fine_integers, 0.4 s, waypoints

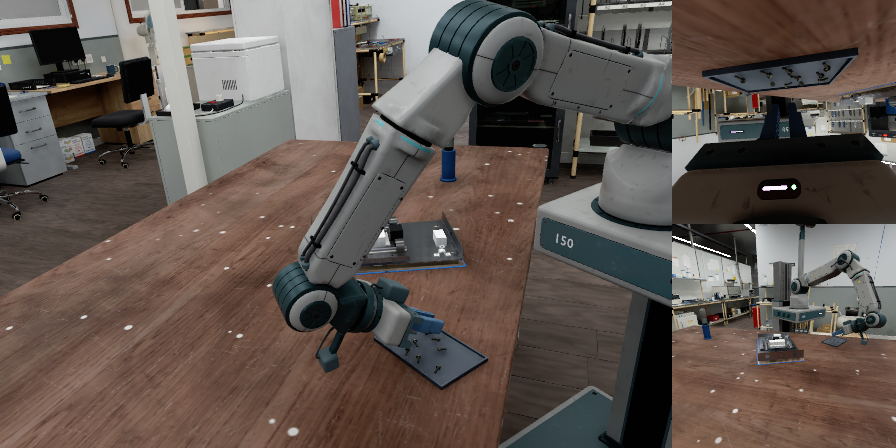R 440 -90 49, -86 6 -51, -7 -100 -1, 12. Base. Camera 864 394 497, -45 -80 -40, -85 52 -7
44041,-9022,4927,-26923,833,15346,1233,0,0,0

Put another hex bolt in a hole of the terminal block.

43994,-8065,4687,-25133,4461,14958,1233,-1,-3,2
